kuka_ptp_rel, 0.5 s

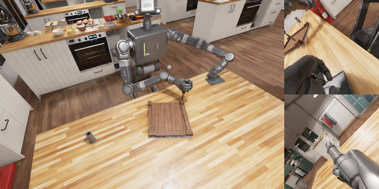R joints 29 11 -60 110 148 44 -34, 462 137 220, 38 92 -2, 92 -38 -2, 0, tips 65 95 80, 22 45 74, 5 44 75, -12 43 74, -29 48 76. L joints 7 65 -4 74 103 -97 -109, 315 496 31, 0 -5 -100, 11 99 -5, 4, tips 18 -33 107, 18 -60 107, 6 -44 75, -10 -40 66, -21 -39 59. Torso joints 282. Base. Camera 1013 -469 850, -68 25 -69, 41 91 -7

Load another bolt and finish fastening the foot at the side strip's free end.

L: PTP_REL {A1 0.50, A2 -1.41, A3 -0.24, A4 -2.19, A5 0.04, A6 0.56, A7 -0.38}
L: GRIP(3.1)
